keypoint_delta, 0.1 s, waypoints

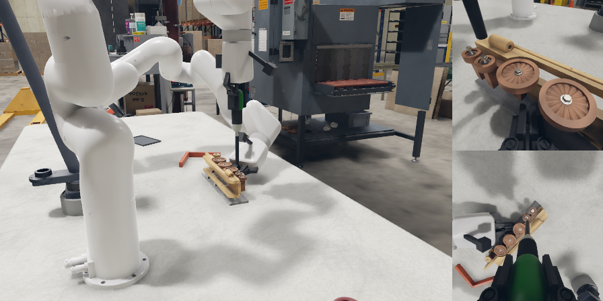R 27 162 1012, 0 100 -1, -47 -1 -88, 34. L 24 411 1087, -48 41 -77, -85 0 53, 3. Camera 1201, 0 29 96, 100 1 0

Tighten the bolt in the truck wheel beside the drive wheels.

R501502500486499470516500530 L499503500497504503505504498
